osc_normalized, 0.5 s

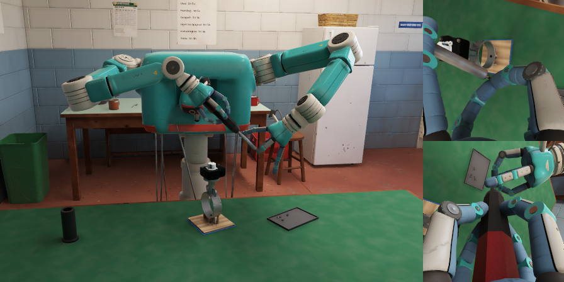R 364 69 344, 7 72 -69, 96 15 25, 21, tips 0 -17 123, 18 0 122, 0 18 123, -16 0 123. L 379 182 230, -21 -68 -70, -93 36 -7, 0, tips 0 5 111, 76 0 122, 0 -5 111, -83 0 119. Base. Camera 1522 -62 587, -96 8 -27, 8 100 1

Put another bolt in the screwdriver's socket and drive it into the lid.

[-0.002, 0.006, 0.007, 0.026, 0.237, -0.236, 0.90, 0.000, 0.000, 0.000, 0.000, 0.000, 0.000, 0.000, 0.000, 0.000, 0.000, 0.000, 0.000, -0.001, -0.003, 0.006, 0.000, 0.000, 0.000, 1.00, 0.000, 0.000, 0.000, 0.000, 0.000, 0.000, 0.000, 0.000, 0.000, 0.000, 0.000, 0.000, 0.000, 0.000, 0.000]
